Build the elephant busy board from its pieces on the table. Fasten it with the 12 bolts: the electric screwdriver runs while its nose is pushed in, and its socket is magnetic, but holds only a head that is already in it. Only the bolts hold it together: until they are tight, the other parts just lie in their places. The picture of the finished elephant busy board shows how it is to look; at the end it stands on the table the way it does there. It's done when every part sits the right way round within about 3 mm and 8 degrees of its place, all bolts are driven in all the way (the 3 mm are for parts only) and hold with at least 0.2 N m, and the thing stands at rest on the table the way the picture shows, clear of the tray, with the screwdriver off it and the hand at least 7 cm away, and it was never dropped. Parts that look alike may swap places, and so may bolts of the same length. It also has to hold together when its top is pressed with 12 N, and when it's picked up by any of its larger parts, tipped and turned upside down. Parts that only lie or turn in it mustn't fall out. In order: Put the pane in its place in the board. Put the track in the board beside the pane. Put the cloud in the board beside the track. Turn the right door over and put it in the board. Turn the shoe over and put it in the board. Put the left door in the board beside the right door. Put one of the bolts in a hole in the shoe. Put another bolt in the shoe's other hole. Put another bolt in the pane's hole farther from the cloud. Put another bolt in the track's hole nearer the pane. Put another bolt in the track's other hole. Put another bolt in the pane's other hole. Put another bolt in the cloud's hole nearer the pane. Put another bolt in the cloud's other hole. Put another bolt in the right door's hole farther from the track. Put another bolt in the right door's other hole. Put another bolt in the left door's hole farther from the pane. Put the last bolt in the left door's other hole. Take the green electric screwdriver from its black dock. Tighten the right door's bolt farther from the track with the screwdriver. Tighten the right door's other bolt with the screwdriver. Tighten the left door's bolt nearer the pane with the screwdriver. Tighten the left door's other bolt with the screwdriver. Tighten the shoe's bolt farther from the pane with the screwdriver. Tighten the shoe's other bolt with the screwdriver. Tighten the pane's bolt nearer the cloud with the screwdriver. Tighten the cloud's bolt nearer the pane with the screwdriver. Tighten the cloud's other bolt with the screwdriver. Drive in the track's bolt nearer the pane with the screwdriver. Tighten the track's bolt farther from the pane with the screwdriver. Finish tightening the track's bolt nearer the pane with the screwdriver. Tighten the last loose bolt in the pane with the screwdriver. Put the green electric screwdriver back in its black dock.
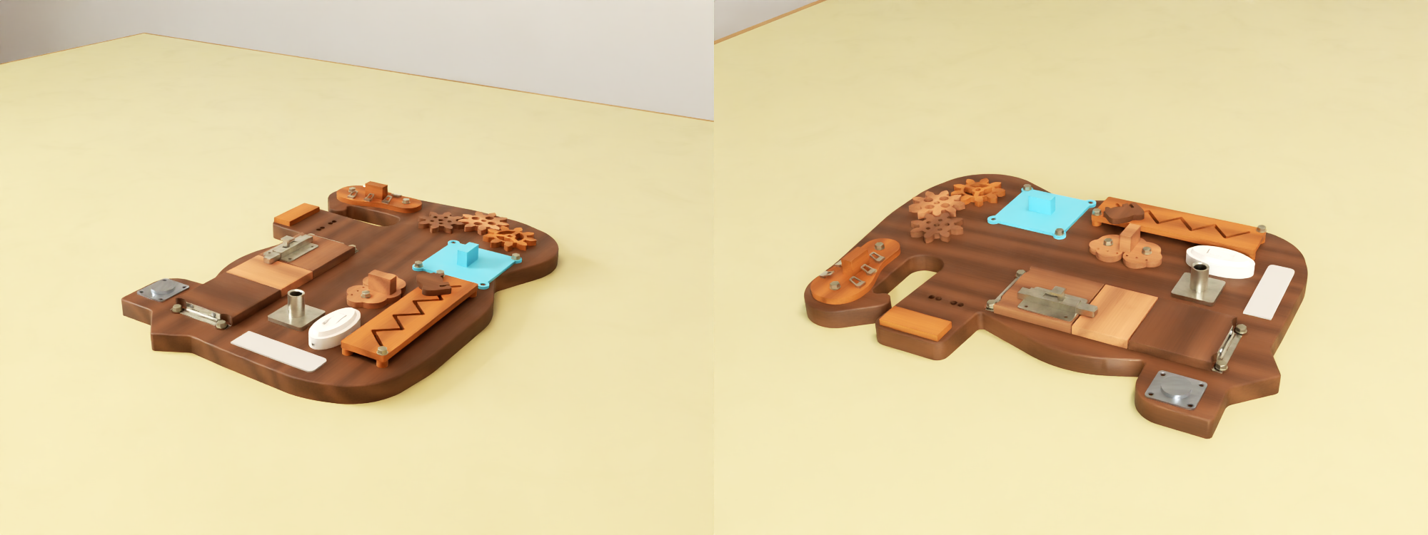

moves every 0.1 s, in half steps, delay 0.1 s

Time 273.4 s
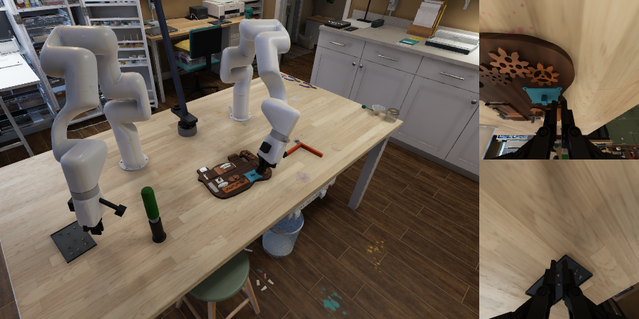C539 R377691388490599491498491400008e379567475 L521693472461588473558501419006e513577566

R412516443513506528500 L502504501
R426512449511504524500e501528434 L500504500
R444510461509502517500 L500504500
R466506476506502512500
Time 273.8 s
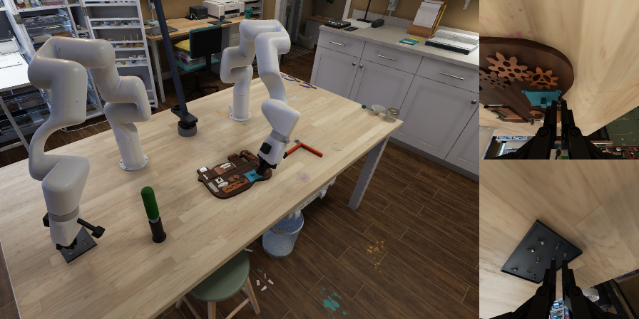C539 R361694378473596500496499400008e380572461 L522694472461588473558501419006e513577565

hold
R497500498
hold
hold
hold
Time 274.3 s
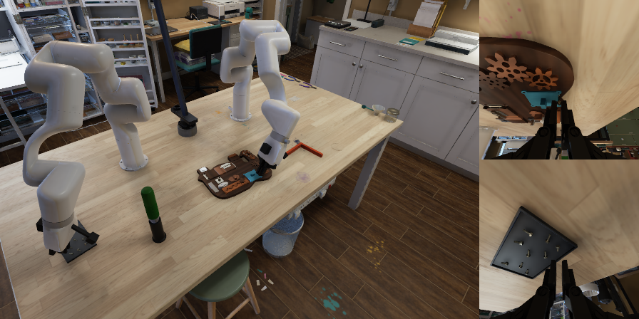C539 R359695376471596501495500400008e380573460 L522694472461588473558501419006e513577565

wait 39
L500506500
L499510502
L499510502
hold
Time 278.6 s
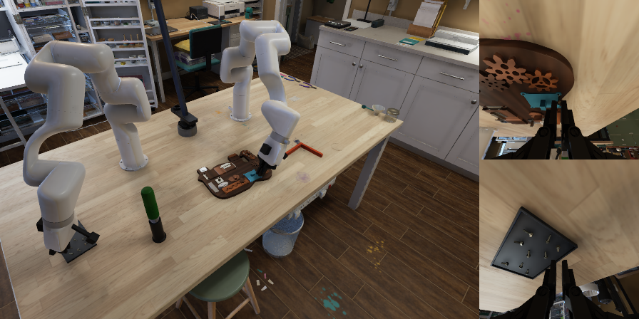C539 R359695376471596501495500400008e380573460 L521695472461588473558501419006e514578565

hold
L500500500
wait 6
L500502500
L500506500
L500510500
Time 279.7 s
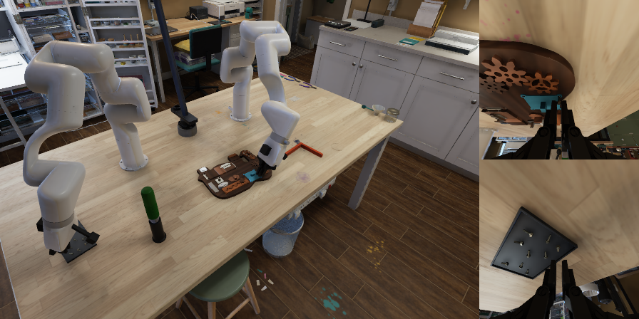C539 R359695376471596501495500400008e380573460 L521696472461588473558501419006e514578564

L500508500
hold
hold
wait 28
R500506500
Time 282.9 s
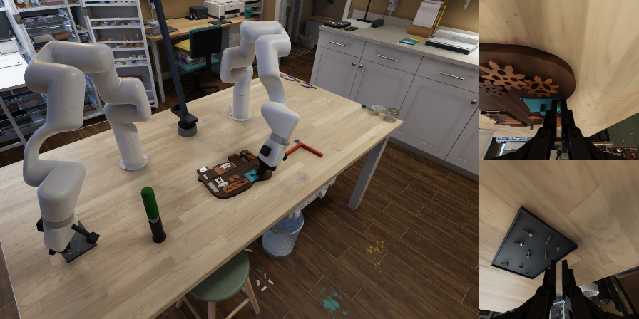C539 R359695376471596501495500400008e380573460 L521697472461588473558501419006e514578564

R500518500500498500500
R499526502
R500522503
R500512500
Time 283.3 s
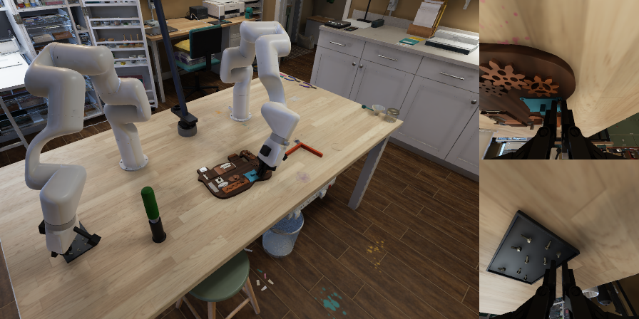C539 R359698377471596501496500400008e380574457 L521697472461588473558501419006e514578564

R502510501
R502508501
R500506500
R500502500
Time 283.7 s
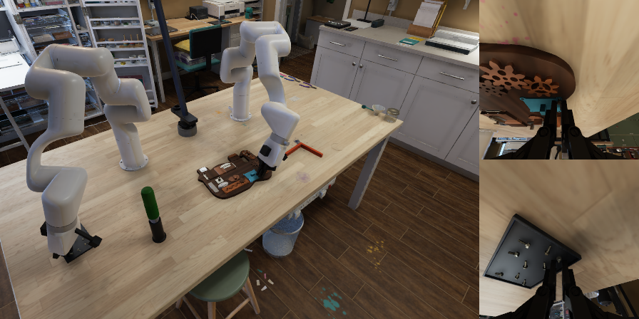C539 R359700377471596501496500400008e381575456 L521697472461588473558501419006e514578564

hold
R499502502
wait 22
R500500500500500500492
hold
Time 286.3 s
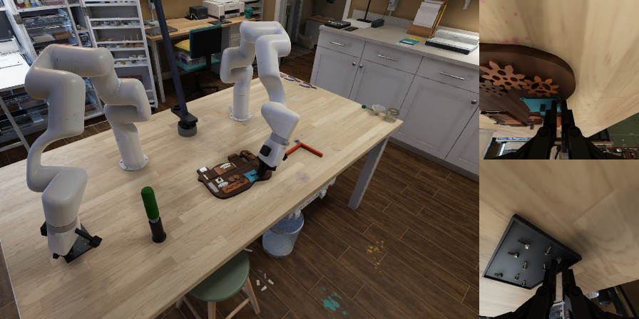C539 R359700377471596501496500400007e381575456 L521697472461588473558501419006e514578564

hold
hold
hold
hold
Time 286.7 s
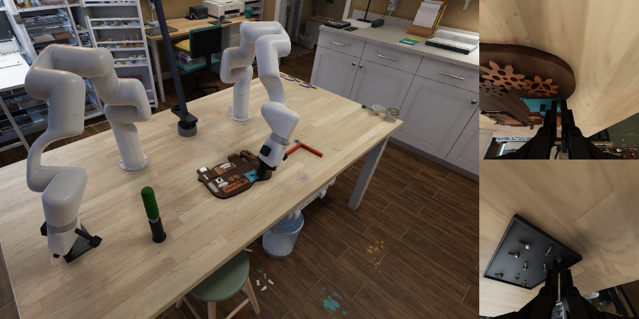C539 R359700377471596501496500400002e381575456 L521697472461588473558501419006e514578564

hold
hold
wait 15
L500502500498500499515
L500502500498500499505
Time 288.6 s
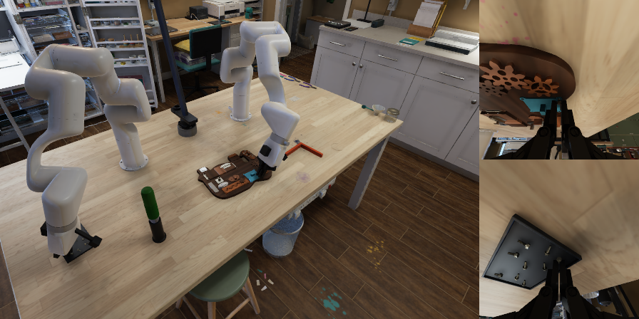C539 R359700377471596501496500400002e381575456 L521697472461588472558500419006e514578564

hold
hold
R500496500
R505478504500498497500
